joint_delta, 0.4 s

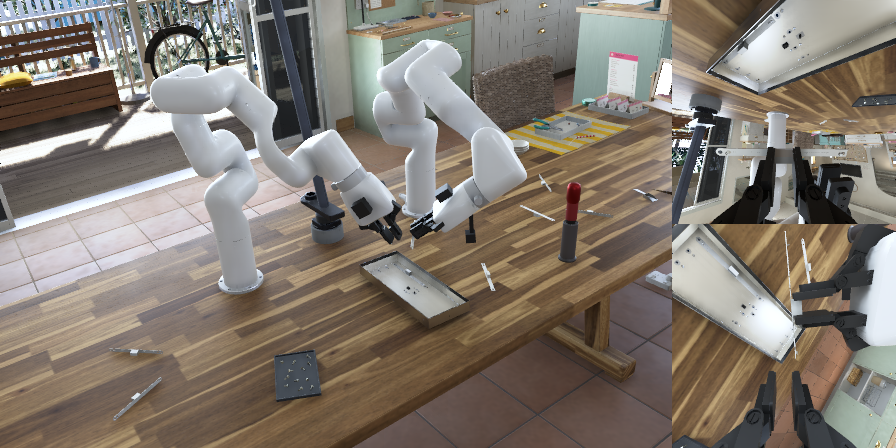R joints 36 -20 -2 151 17 18 -110, 431 -77 218, 37 37 -85, 67 53 52, 16. L joints 64 31 -56 106 65 102 39, 427 21 192, -55 -60 -58, 74 -67 -3, 17. Camera 1476 -857 920, -76 46 -46, 55 83 -8

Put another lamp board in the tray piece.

R380480500499477581676518 L778425351631399262706492
